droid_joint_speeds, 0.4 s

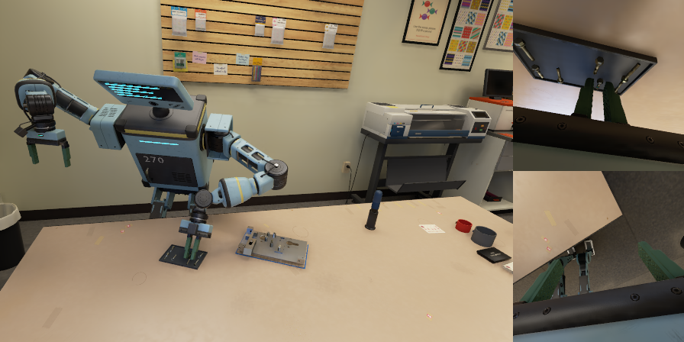R joints 9 128 36 117 125 -82 43, 415 -311 291, 0 0 -100, 0 -100 0, 110. L joints 100 57 -94 123 -143 63 69, 523 230 21, 57 -10 -82, 17 99 0, 15. Torso joints 361. Base. Camera 1389 478 731, -92 -3 -38, -7 100 7

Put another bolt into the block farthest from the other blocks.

[0.00, 0.00, 0.00, 0.00, 0.00, 0.00, 0.00, 0.00, -0.02, -0.01, 0.00, -0.02, -0.01, -0.02, 0.00, 0.86, 0.000, 0.000, 0.000, 0.000]
